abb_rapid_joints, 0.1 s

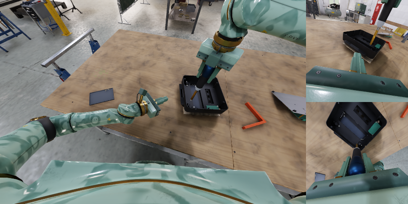R joints 106 44 -85 110 137 -119 -35, 465 -186 250, 0 0 -100, -61 -79 0, 35. L joints 47 35 -78 116 -5 -28 -115, 451 -45 104, 54 -80 -25, -83 -56 0, 0. Torso joints 276. Base. Head 3 58. Camera 160 3 536, 53 2 -85, 5 -100 0
T_ROB_R: MoveAbsJ [105.7,44.0,-85.1,110.4,137.1,-119.2,-34.8], vmax, fine, tool0;
T_ROB_R: g_MoveTo 34.6;
T_ROB_L: MoveAbsJ [46.9,34.9,-78.3,115.6,-5.2,-28.2,-114.7], vmax, fine, tool0;
T_ROB_L: g_MoveTo 0.0;
Set_torso [276.0];
Set_base [0.0,0.0,0.0];
Set_head [2.6,57.9];

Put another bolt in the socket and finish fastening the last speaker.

T_ROB_R: MoveAbsJ [103.1,45.2,-85.1,111.5,134.2,-118.0,-35.8], vmax, fine, tool0;
T_ROB_R: g_MoveTo 25.3;
T_ROB_L: MoveAbsJ [46.6,36.2,-78.2,117.0,-5.3,-28.2,-114.6], vmax, fine, tool0;
Set_base [0.0,0.2,0.0];
